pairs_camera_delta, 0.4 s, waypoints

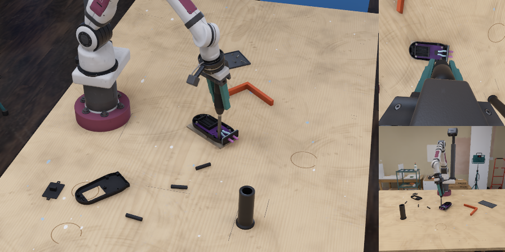R 89 -67 1764, 19 67 72, 69 43 -58, 32. Camera 1160, -1 -80 -60

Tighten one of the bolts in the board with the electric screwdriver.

position x=-6 y=-11 z=+11 rotation rx=-6.5 ry=+1.6 rz=-1.5 grip=-32
